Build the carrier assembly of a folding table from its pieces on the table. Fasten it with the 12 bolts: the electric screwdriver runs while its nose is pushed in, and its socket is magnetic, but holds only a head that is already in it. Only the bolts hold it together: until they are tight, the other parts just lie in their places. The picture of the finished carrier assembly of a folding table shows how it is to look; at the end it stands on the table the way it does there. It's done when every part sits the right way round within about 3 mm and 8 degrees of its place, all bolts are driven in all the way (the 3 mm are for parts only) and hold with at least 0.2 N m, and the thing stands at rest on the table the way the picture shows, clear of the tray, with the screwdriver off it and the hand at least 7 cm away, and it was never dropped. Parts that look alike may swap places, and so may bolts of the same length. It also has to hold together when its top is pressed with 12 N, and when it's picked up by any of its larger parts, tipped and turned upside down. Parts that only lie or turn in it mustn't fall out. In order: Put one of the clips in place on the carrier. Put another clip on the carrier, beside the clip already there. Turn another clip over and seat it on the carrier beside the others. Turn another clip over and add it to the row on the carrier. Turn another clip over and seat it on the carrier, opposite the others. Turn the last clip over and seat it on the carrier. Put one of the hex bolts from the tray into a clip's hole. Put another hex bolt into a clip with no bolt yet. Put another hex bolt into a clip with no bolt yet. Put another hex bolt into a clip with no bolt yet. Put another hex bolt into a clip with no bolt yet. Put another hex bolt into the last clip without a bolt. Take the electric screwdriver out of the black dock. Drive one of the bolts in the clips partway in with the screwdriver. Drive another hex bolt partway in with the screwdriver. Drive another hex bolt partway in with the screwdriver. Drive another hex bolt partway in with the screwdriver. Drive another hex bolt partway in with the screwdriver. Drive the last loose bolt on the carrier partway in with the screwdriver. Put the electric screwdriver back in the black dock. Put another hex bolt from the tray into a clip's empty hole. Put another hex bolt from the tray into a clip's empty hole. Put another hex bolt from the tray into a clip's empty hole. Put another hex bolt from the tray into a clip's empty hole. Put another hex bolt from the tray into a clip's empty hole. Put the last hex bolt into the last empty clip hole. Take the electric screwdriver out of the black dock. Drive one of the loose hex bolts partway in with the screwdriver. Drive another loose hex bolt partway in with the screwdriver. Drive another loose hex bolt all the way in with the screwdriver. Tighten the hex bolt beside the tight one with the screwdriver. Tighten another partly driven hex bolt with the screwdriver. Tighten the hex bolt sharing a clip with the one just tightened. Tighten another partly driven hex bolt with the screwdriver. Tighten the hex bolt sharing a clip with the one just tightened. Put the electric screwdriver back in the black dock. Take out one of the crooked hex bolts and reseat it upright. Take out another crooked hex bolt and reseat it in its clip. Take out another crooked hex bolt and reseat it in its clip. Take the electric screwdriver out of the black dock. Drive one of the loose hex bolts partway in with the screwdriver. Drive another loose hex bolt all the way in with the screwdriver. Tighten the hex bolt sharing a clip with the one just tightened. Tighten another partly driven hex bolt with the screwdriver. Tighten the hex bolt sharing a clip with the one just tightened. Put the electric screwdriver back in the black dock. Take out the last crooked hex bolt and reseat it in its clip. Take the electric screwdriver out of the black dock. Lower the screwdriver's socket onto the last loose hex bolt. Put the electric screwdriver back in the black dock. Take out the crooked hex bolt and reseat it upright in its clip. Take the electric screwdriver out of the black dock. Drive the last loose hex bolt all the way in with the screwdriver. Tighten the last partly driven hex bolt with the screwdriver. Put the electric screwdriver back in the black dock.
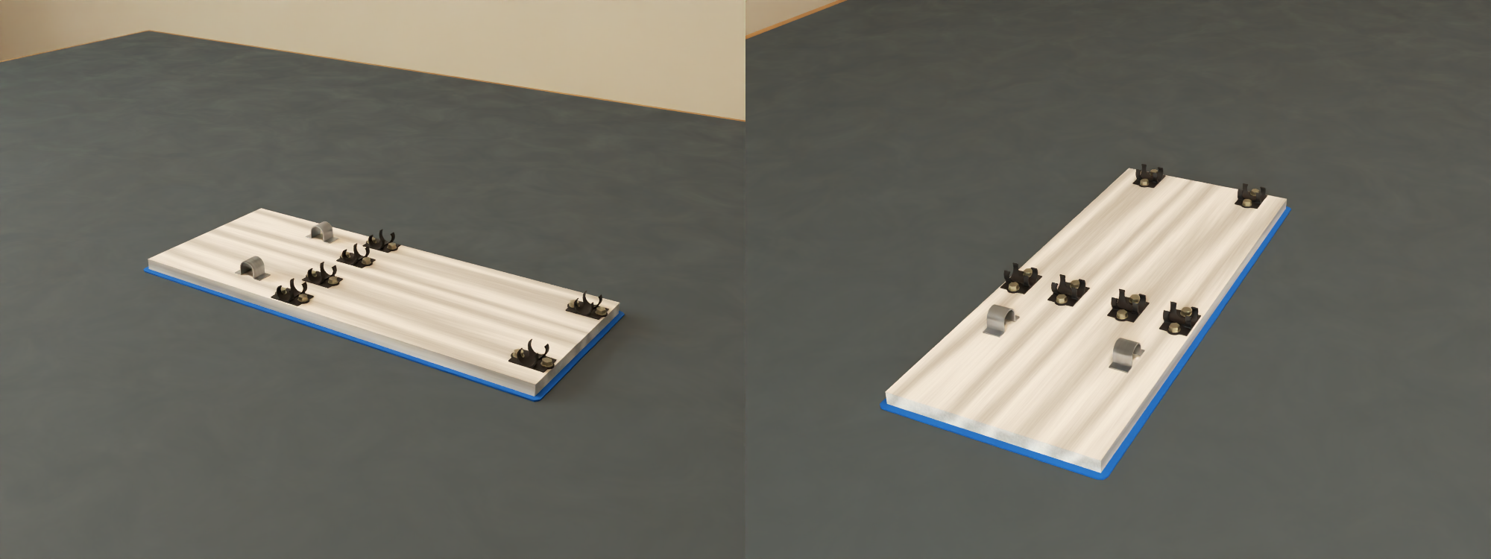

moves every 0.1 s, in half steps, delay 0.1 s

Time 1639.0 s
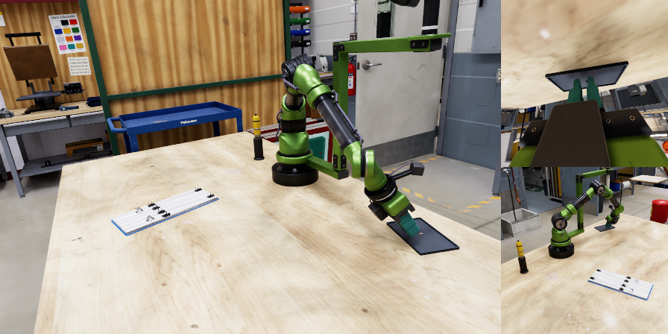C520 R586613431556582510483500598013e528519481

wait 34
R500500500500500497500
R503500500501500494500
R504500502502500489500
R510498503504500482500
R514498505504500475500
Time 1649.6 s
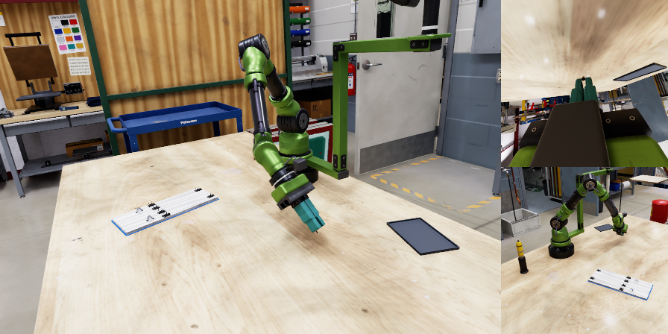C520 R525607430543575451576499565006e502502507

R398500512519546513500
R398502517519546513500
R398500519520546510500
R399500524521546509500
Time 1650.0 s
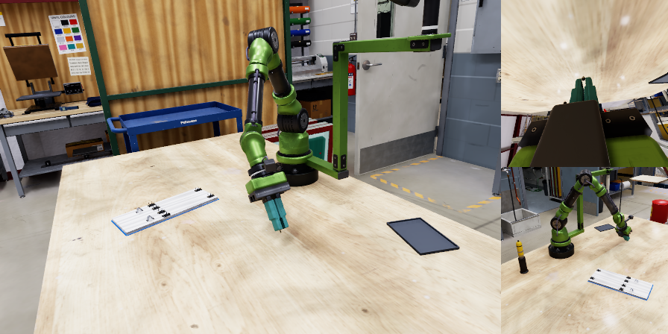C520 R503607434519585451593499536006e509499509

R399500528522546506500
R399500531524546505500
R398500537524546502500
R400500540524548500500
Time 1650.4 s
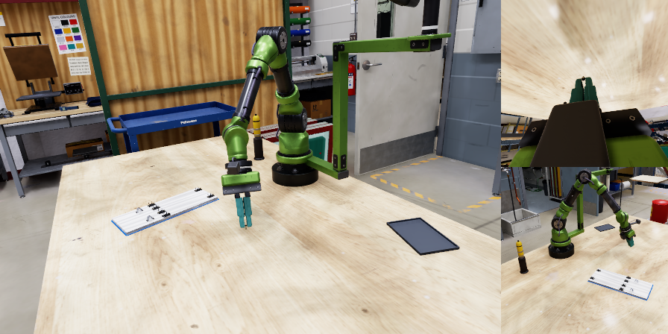C520 R481607440501593463600500503006e514499506

R401500544523548498500
R402500549522546496500
R401502551523546494500
R403502553523546494500
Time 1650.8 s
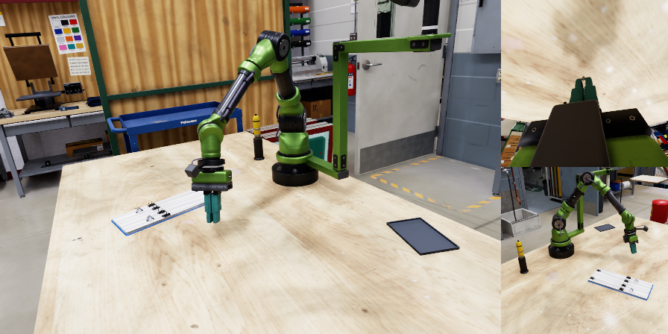C520 R460607450495598480595499468006e512504499

R403502558521546492500
R405502559520546490500
R403502560518544487500
R411502557515542487500
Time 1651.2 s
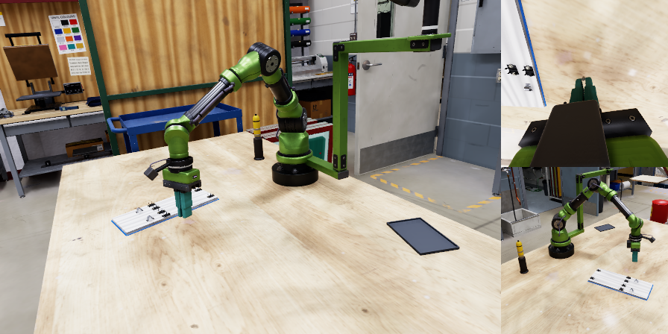C520 R439607463498600497579499438006e502513493

R425502550513536488500
R447504536511526492500
R470512519506514495500
R486518508502506499500
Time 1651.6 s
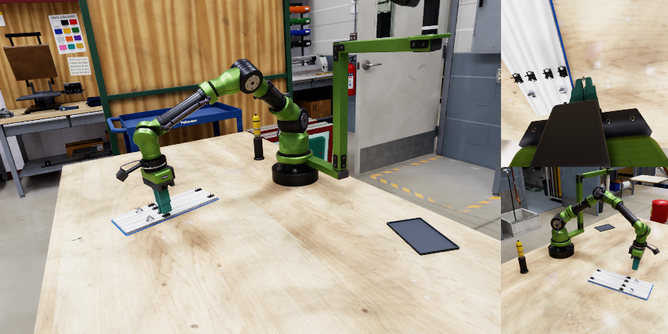C520 R427608471506600505565500424006e492521492

R495516504
R499510498
hold
R500502500
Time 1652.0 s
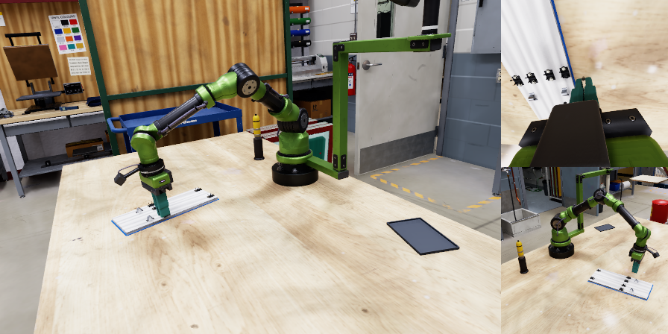C520 R426611471506600505564500423006e491523492

hold
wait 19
R497500502
R495500506
R487502517
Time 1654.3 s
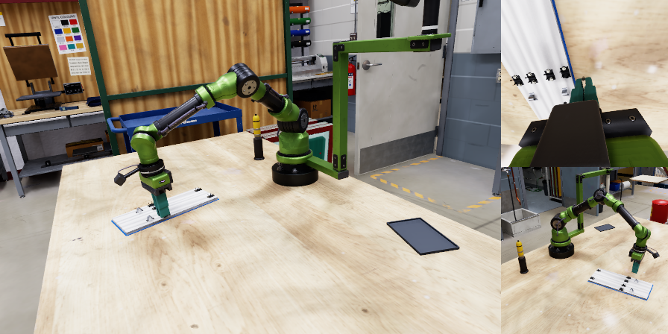C520 R426611472506600505564500423006e491523492

R479504525
R476504528
R479504525
R486506518
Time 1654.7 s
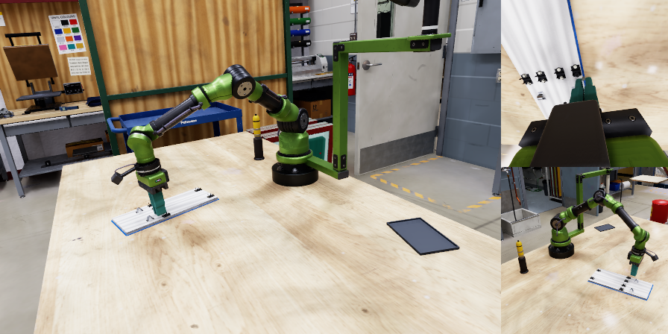C520 R421612477506600505564500423006e487524494

R493506507
R497510502
R498512501
R500510500
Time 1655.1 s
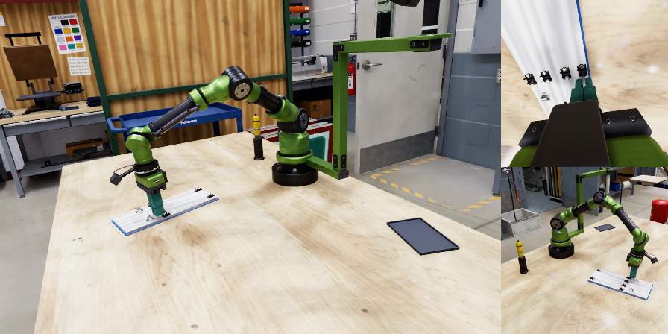C520 R420614478506600505564500423006e486525494

R500506500
hold
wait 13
R502500499500498500500
R502500499500494500500
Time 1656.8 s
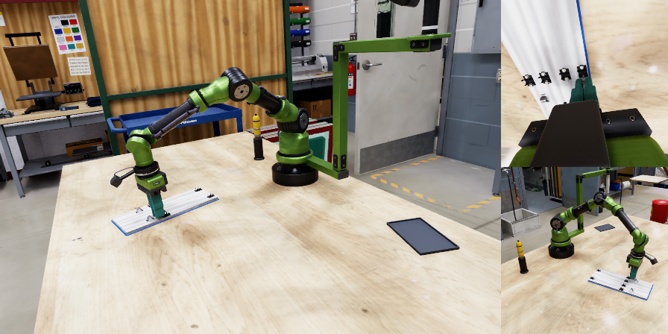C520 R420614478506600505564500423006e486525494

R502500499500492500500
R500500500500492500500
R500502500
R500504500
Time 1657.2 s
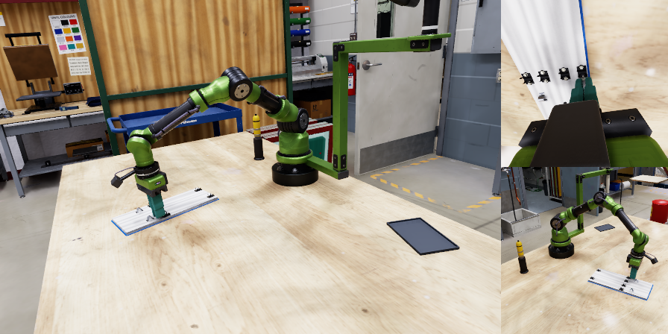C520 R420614478505600505568500427006e486525494

R500506500
R500506500
hold
hold
